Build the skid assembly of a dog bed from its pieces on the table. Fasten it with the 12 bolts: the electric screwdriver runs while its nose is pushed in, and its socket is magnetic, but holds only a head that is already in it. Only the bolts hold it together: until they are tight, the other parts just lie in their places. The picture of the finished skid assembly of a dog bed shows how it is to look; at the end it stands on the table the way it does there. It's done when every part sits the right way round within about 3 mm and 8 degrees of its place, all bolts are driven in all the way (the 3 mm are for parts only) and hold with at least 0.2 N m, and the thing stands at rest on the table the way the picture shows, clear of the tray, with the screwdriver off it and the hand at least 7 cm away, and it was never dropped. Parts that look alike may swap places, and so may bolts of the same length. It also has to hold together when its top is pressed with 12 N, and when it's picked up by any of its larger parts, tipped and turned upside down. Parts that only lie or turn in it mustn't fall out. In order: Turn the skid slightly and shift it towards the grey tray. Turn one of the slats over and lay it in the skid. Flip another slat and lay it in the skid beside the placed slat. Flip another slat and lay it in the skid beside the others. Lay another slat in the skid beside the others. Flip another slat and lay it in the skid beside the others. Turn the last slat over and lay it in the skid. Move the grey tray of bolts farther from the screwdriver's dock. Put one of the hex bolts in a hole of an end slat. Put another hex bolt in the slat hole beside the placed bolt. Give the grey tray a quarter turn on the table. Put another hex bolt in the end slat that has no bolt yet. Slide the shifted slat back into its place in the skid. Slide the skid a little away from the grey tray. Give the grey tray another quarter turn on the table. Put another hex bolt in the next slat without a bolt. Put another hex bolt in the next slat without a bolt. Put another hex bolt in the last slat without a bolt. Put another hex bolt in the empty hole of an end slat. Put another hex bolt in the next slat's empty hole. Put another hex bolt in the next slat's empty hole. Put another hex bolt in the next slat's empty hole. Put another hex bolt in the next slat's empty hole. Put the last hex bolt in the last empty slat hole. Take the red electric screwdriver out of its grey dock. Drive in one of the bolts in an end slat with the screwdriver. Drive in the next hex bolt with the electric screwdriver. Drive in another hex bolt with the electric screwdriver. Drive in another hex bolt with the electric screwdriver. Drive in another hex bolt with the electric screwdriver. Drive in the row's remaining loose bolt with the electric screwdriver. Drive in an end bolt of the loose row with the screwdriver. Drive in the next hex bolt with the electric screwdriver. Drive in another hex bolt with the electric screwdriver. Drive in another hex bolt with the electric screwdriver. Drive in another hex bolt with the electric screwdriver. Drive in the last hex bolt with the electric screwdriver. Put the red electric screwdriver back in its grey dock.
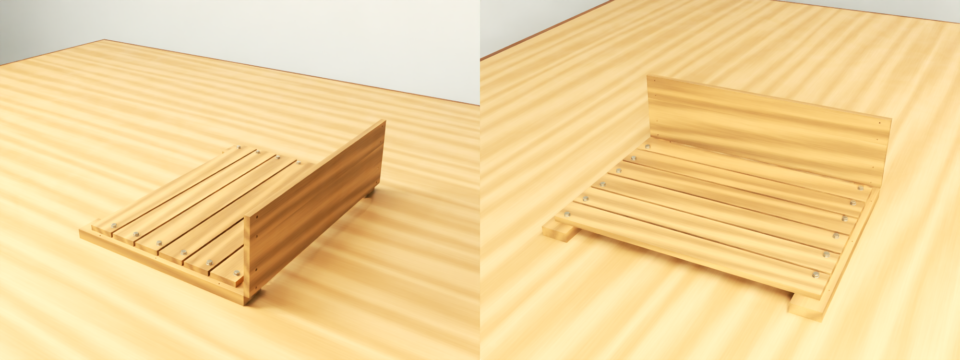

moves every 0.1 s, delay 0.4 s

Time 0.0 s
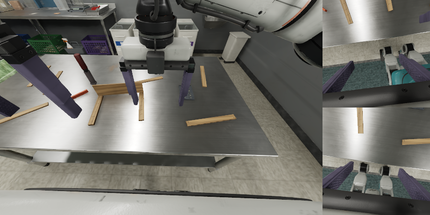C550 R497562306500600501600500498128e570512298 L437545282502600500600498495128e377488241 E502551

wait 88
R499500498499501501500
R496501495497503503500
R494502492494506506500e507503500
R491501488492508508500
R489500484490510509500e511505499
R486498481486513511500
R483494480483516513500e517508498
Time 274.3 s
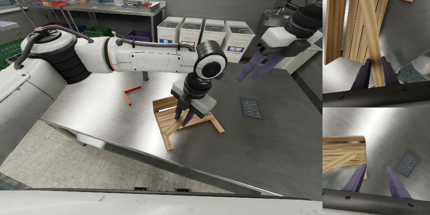C550 R585564340497598521599500515056e624516264 L519599309495600505555507417030e450527305 E502551

L501518502500504500500
L500509502
hold
L500499500
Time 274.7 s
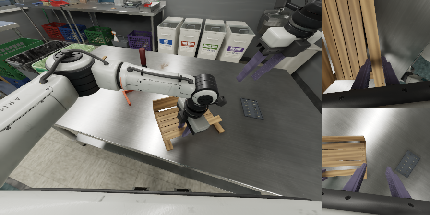C550 R585564339497598521599500515056e624516264 L522614307497600507530507405030e452535304 E502551

hold
hold
hold
hold
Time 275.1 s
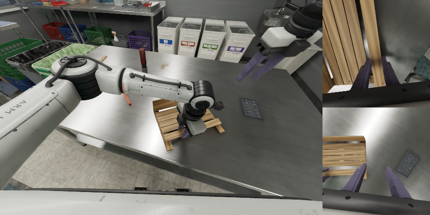C550 R585564340497598521599500515056e624516264 L522616308498600507529507404030e452537304 E502551

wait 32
L500501501
L499502503
L498504505
L498506508
L498506508
L499505505
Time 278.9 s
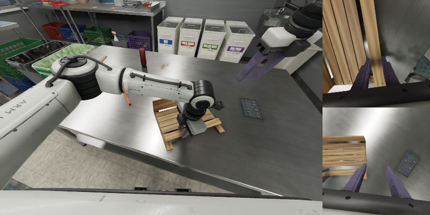C550 R585564340497598521599500515056e624516264 L522616308498600507529507405030e452537304 E502551

L500504502
hold
hold
hold
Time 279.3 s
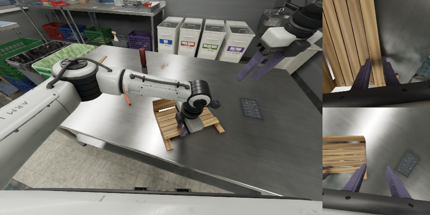C550 R585564339497598521599500515056e624516264 L521619311498600506529507405030e451538304 E502551

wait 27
L500501500
L500502500
L500503500
L500503500
L500502500
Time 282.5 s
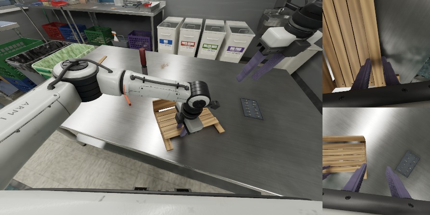C550 R585564340497598521599500515056e624516264 L521619311498600507529507405030e452539304 E502551

L500502500
hold
L501500500500500500514
L501500500500500499509
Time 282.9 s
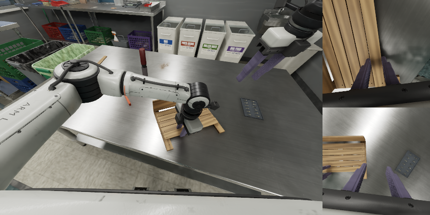C550 R585564340497598521599500515056e624516264 L521620311498600507529507405030e452539304 E502551

hold
hold
hold
hold
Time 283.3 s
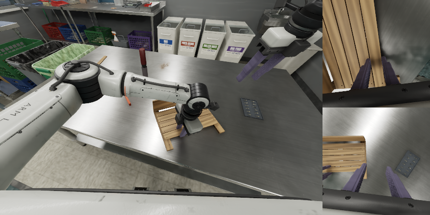C550 R585564340497598521599500515056e624516264 L521621311498600507529507405030e452540304 E502551

hold
L500494499
L501486498500500500517
L502475497501500499500
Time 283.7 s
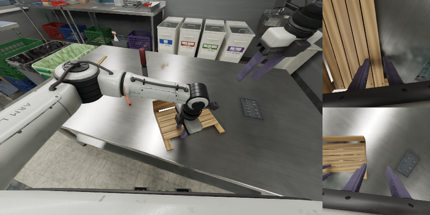C550 R585564340497598521599500515056e624516264 L522621311498600507529507405039e451540304 E502551

L503467496502501497500
L504463495503501494500
L505463495503501493500e487480501
Re500499499 L504468497502501494500
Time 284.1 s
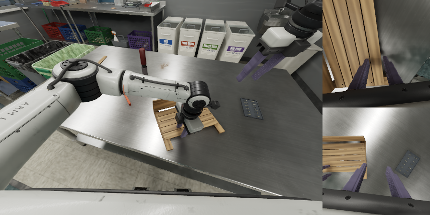C550 R585564339497598521599500515056e624516264 L522616311499600507529507405039e451537305 E502551

R500500500 L503476498501501496500
L502486498501500497500
hold
hold
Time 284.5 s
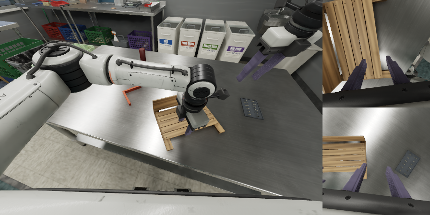C550 R585563339497598521599500515056e624515264 L524599309508599511528509404056e446527305 E502551

hold
hold
hold
hold
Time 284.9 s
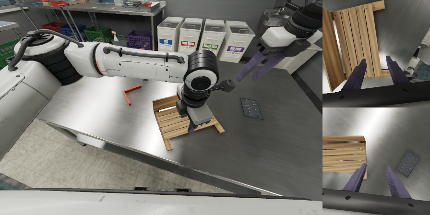C550 R585564339497598521599500515056e624515264 L524595308511599512528509404056e444526305 E502551

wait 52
R499500500 L499500501 B500500502
R497500502500499500500 L497500501 B500500508
R492500506500498500500 L494500502500498500500 B500500517
R487500509500497500500 L491500502500497500500 B500500525
R485500509500497500500 L489500503500497500500 B500500532
R485500508500497500500 L489500503500497500500 B500500539
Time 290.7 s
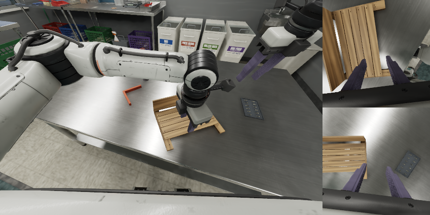C550 R584564340497598521599500516056e624515264 L524595309511599513528509404056e444526305 E502551

R485500509500497500500 L490500502499497500500 B500500545
R485500509500497500500 L490500502499497500500 B500500552
R486500507500497500500 L490500502500497500500 B500500558
R487500506501497500500 L490500502500497500500 B500500563
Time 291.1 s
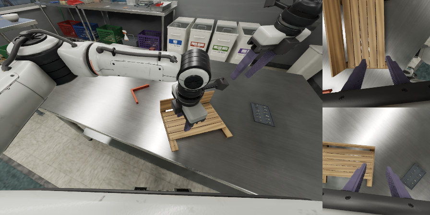C550 R578564344496598521598500520056e620514269 L519595310511599513533509406056e440526305 E502551

R488500506501498500500 L491500501500497501500 B500500567
R490500506500498500500 L493500501500498501500 B500500571
R491500505500498500500 L493500501500498500500 B500500575
R491499504501498500500 L493500501500498500500 B500500578
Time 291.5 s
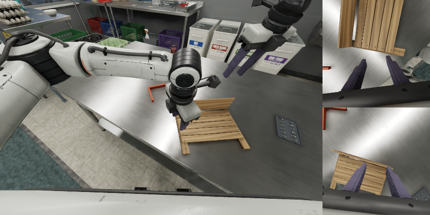C550 R572564347495598520597500525056e617513274 L515595310510599513537508408056e436527305 E502551

R492499504 L495500501 B500500580
R495500503500499500500 L497500500500499500500 B500500581
R497500502 L498500500 B500500581
B500500581
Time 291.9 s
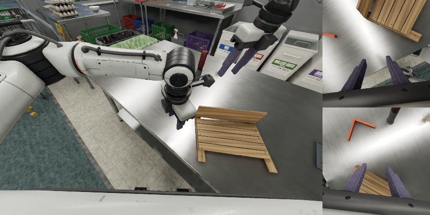C550 R568564349494598520596500528056e614513276 L512595311509599513540509409056e433527305 E502551

B500500580
R501500499 B500500578
R503500499 L502500500 B500500575
R505500498501501500500 L503500499500501500500 B500500572
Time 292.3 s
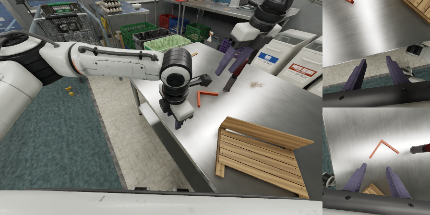C550 R566564350494598520596500529056e612513278 L511595311509599513541508409056e432527305 E502551

R506500497 L504500499 B500500568
R507500496500501500500 L505500499500501500500 B500500564
R509499495500502500500e505497493 L507500499500502500500 B500500558
R510500495500503500500 L508500499500503500500 B500500553
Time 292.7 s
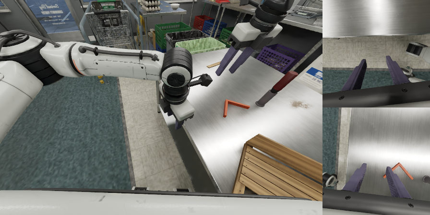C550 R568564350494598520596500528056e613513277 L512595311509599513540508409056e433527305 E502551

R512500494500503500500 L508499498 B500500546
R513500493500502500500 L508500498500502500500 B500500540
R513499493500502500500 L510500498500503500500 B500500533
R514500492500503500500 L511500498501503500500 B500500525
